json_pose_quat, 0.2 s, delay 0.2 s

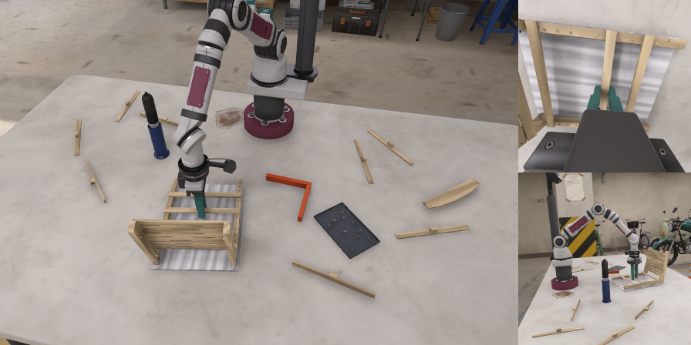R 439 -86 35, -1 0 -100, -98 -20 1, 14. Camera 993 191 765, -69 -16 -70, -22 98 -1
{"arm": {"position": [0.439, -0.086, 0.035], "rotation": [0.005, 0.775, -0.631, -0.002], "gripper": 0.014}}

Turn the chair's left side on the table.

{"arm": {"position": [0.440, -0.088, 0.036], "rotation": [0.004, 0.847, -0.531, -0.002], "gripper": 0.008}}
